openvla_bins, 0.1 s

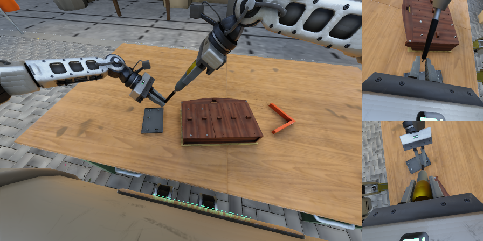R 23 -142 388, -56 38 74, 20 -80 56, 34. L -80 -80 514, 72 51 47, -20 80 -57, 14. Base. Head 11 55. Camera 1237, 0 -58 -82

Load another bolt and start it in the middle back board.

129 127 126 128 128 128 57 126 127 126 128 128 128 32 128 128 128 128 128
